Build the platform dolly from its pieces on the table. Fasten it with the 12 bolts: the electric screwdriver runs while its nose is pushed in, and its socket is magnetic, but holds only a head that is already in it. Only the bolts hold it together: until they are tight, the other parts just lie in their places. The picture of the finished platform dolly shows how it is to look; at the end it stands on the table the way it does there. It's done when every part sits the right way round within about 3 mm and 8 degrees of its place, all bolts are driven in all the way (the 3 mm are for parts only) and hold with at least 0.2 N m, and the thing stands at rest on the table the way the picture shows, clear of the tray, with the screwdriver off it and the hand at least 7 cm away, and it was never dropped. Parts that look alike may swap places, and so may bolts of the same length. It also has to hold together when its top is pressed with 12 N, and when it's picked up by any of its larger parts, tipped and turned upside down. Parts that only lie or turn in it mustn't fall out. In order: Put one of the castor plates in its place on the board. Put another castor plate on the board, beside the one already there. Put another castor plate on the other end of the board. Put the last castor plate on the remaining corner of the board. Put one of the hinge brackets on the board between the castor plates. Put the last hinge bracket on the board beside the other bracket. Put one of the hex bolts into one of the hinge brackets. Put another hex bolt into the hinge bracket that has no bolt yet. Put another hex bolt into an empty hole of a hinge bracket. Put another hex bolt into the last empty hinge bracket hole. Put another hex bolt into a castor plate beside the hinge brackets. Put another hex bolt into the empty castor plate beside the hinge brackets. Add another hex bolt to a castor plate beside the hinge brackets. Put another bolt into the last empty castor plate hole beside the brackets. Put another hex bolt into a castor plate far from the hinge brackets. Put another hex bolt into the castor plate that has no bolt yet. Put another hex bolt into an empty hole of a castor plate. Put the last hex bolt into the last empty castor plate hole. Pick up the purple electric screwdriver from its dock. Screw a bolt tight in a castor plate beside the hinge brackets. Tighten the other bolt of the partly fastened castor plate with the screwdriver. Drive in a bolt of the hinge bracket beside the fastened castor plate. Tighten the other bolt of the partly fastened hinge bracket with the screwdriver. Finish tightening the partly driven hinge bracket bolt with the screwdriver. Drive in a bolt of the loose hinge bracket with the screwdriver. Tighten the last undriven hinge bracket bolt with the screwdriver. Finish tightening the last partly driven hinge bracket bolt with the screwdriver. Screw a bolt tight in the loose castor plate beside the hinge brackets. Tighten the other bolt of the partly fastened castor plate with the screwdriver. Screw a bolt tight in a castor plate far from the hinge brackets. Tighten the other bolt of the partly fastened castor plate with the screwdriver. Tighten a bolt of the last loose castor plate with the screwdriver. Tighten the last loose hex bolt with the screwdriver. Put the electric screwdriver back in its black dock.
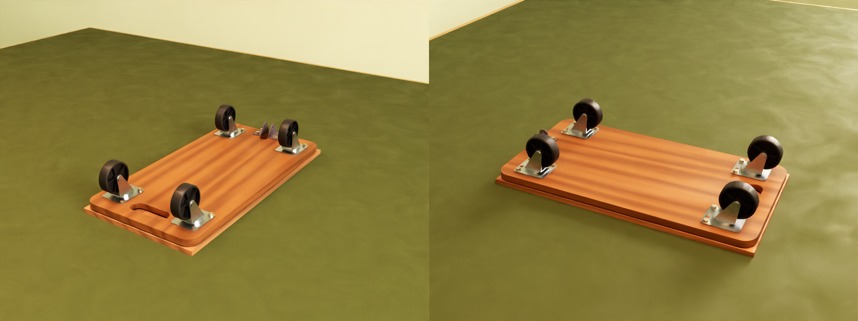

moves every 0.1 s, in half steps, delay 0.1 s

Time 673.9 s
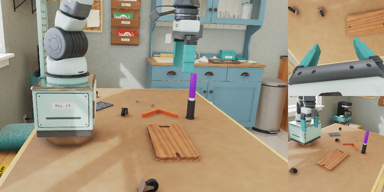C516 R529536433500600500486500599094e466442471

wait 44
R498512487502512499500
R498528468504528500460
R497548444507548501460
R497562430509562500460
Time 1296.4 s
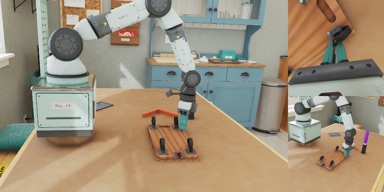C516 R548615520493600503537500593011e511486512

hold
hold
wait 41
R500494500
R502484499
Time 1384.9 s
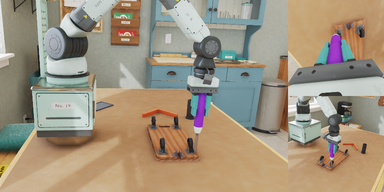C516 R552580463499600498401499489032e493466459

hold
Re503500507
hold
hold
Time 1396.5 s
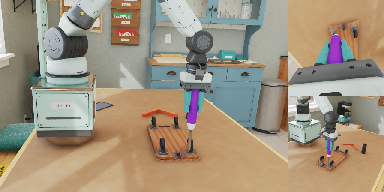C516 R545576462500600499401500489032e487460458

hold
hold
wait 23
R498502501
R498504501
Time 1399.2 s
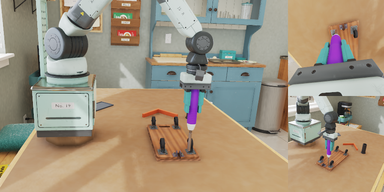C516 R545577462500600499401500489032e487461458

R498506501
R500508500
R500508500
R500508500
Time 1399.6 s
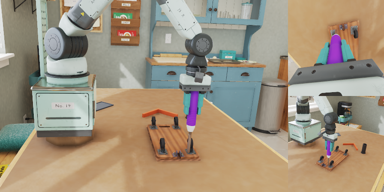C516 R545579462500600500401500489032e488461458

hold
R500504500
hold
hold
R499506498500500500500
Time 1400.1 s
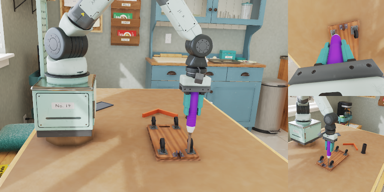C516 R545579462500600499401500489032e488462458

hold
hold
hold
hold
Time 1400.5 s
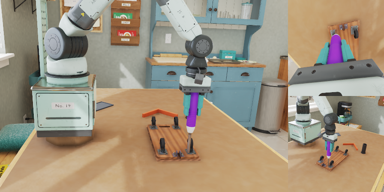C516 R545579462500600500401500489032e488462458

R500506500
hold
hold
hold
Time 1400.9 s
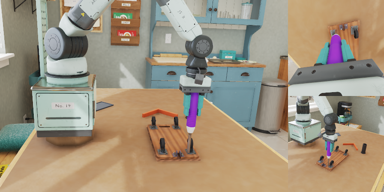C516 R545579462500600500401499489032e489462458

hold
hold
hold
Re506498513
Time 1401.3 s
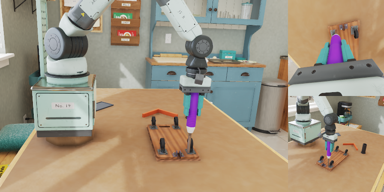C516 R545579462500600500401499489032e489462458

hold
hold
hold
R498506501
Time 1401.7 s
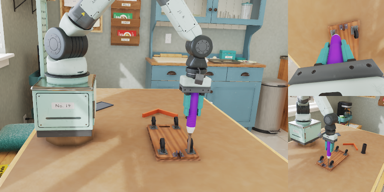C516 R545579462499600500401499489032e489462459

hold
hold
hold
R499506498
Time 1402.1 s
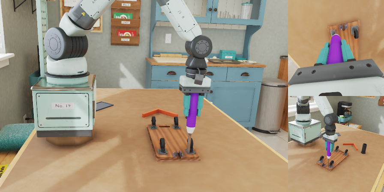C516 R545580462500600500401500489032e489462459

hold
hold
hold
hold
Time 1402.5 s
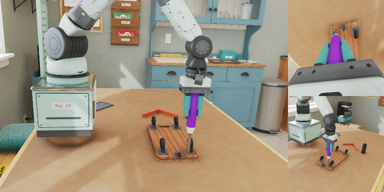C516 R545580462500600500401500489032e489462459

R500506500
hold
hold
hold
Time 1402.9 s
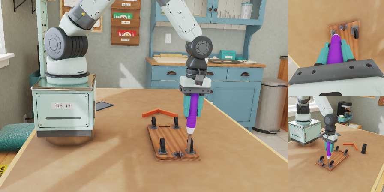C516 R545580462499600500401499489032e489462459

hold
hold
hold
hold
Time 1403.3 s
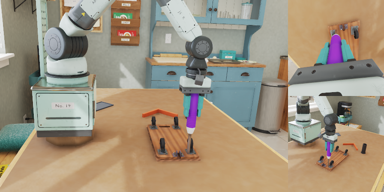C516 R545580462499600500401499488032e489462459

hold
hold
hold
hold
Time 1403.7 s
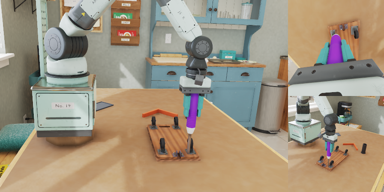C516 R545580462499600500401499489032e489462459

hold
R500506500
hold
hold
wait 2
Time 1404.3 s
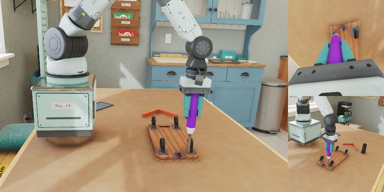C516 R545580462499600500401499489032e489462459

hold
hold
hold
hold
hold
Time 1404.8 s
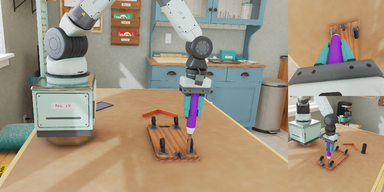C516 R545580462499600500401499489032e489462459

hold
hold
hold
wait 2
R495504498501500497500
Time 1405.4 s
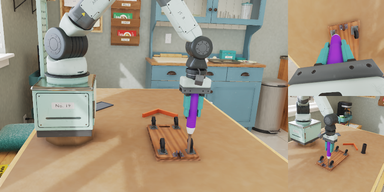C516 R545580462499600500401499489032e489462459

R483500493504500489500
R472498487507500481500
R469502486506500480500
R471504485507500481500
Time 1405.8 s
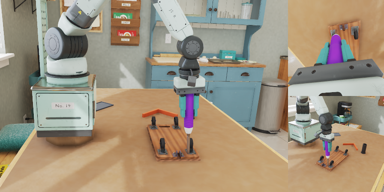C516 R540580460514599505402515489032e482458455

R473506486505500482500
R474508488505502482500
R476508492504502485500
R476506492504500485500
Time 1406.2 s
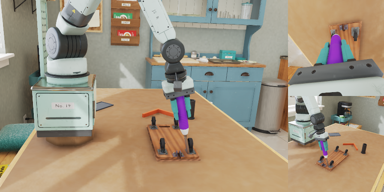C516 R535581458528595511405529491032e475457449

R477506493505500487500
R479506493505500487500
R482504495504500489500
R485502496503500492500
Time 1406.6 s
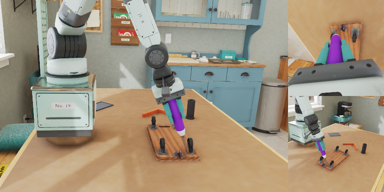C516 R531582457537592514408539492032e469457443

R489498496504500494500
R494494496
R496494497501500497500
hold
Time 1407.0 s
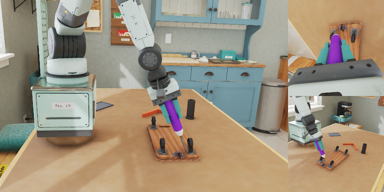C516 R529582457540590515409542493032e466457440

hold
hold
hold
hold
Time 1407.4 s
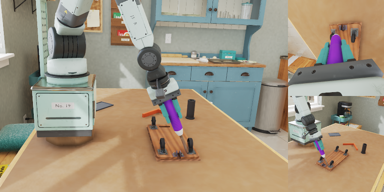C516 R530582457540590515409542493032e466457440

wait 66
R500496500
R504492503498500505500
R509484505496500511500
R517472507493500521500
R523464511488500530500
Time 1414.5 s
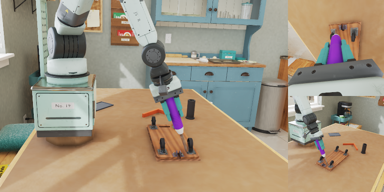C516 R531579457532594512406534492032e468455445

R530462517485500538500
R532466516485500538500
R529474515487500533500
R521486512490500525500
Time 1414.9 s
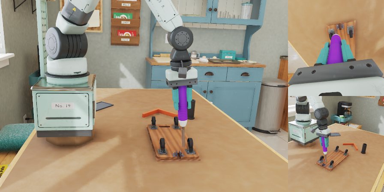C516 R537572460506600502401507490032e477454457

R512496507494500514500
R507502505
R501504502
hold
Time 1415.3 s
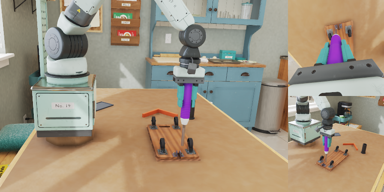C516 R539572462500600499401500489032e481456459

hold
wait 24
R499500498
R500508496
R499516494499500503500
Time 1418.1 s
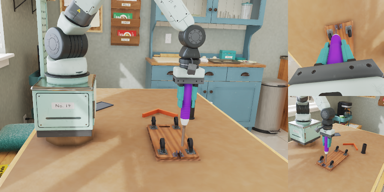C516 R539573461500600499401500489032e482456458

R501516497
R503514501500500500500
R503512501
R500508500
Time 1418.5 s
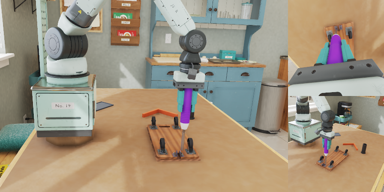C516 R539576461499600499401499489032e484458458

R499506498
R501504497
R502504499
R500504500
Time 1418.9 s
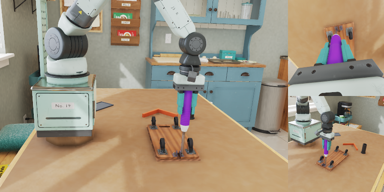C516 R539578461499600499401499489032e485459457

R500502500
R503502501
hold
R502500499
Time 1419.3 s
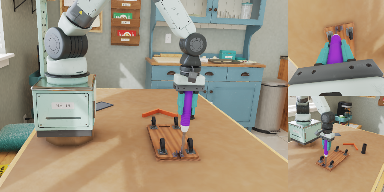C516 R540578461499600499401499489032e485459457

R502500499
R504500498
R504498500
R502496499
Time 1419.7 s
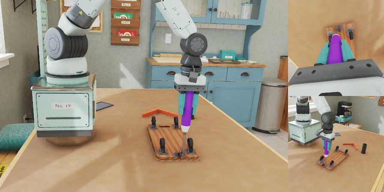C516 R540578461499600499401499489032e485459457

R496496502
R492498502
R492500502
R494500501
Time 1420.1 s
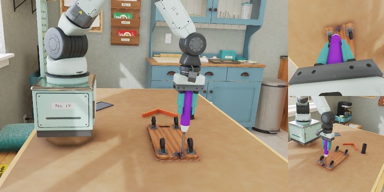C516 R539578461499600499401499489032e485459458

R496504500
R497510499
R499510498
R501510497
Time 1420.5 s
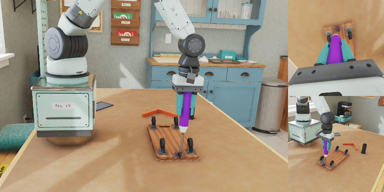C516 R539579461499600500401499489032e485459457

hold
R502508499
hold
hold
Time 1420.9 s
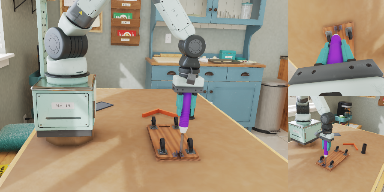C516 R539579461499600500401499489032e485460457

hold
hold
hold
hold
hold
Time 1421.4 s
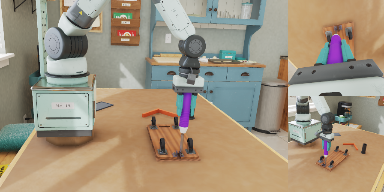C516 R539579461499600500401499489032e485460457

hold
R501504497
R502502499
R502500499
R502498499
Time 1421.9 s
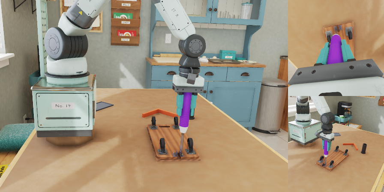C516 R539579461499600500401499489032e485459457

hold
hold
hold
hold
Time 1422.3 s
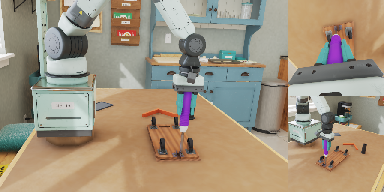C516 R539578461499600500401499489032e485459457

hold
hold
hold
R504500498
hold
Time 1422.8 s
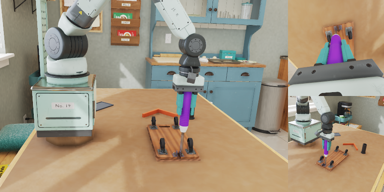C516 R539578461499600500401499489032e485459457

R503500496
R501498497
R501496497
hold
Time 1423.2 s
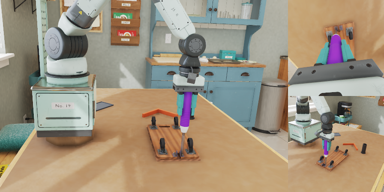C516 R539578461499600500401499489032e485459457

hold
R500496500
hold
hold
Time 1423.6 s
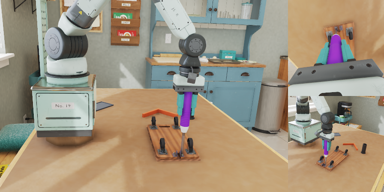C516 R539578461499600499401499489032e485459457

R498498501
R498500501
hold
hold
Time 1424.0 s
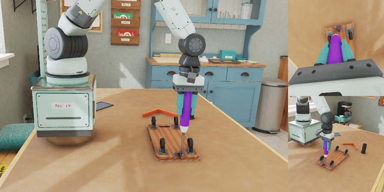C516 R539578461499600499401499489032e485459458

hold
hold
hold
hold
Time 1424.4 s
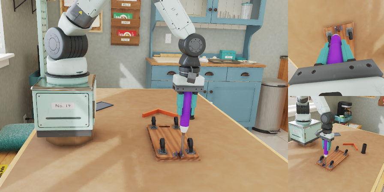C516 R539578461499600499401499489032e485459457

R501502502
R499504503
R499506503
R499508503
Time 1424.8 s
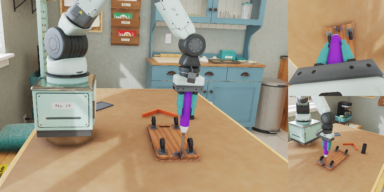C516 R539579461499600499401499489032e485459458

R501510502
hold
hold
hold
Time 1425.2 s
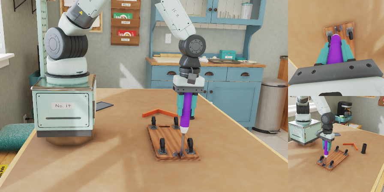C516 R539579461499600499401499489032e486460458

hold
hold
hold
hold
